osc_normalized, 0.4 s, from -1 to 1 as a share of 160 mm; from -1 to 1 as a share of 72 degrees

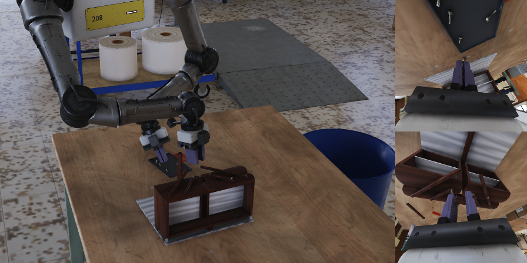R 452 62 224, 13 5 -99, -31 95 0, 20. L 174 121 68, 50 14 -86, 43 82 38, 2. Base. Camera 1778 -906 1174, -71 52 -46, 58 81 2

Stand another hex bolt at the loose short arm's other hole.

[-0.085, -0.040, -0.028, -0.045, -0.016, 0.396, 0.57, 0.146, -0.175, 0.062, 0.179, -0.035, -0.342, 0.92, 0.000, 0.000, 0.000]
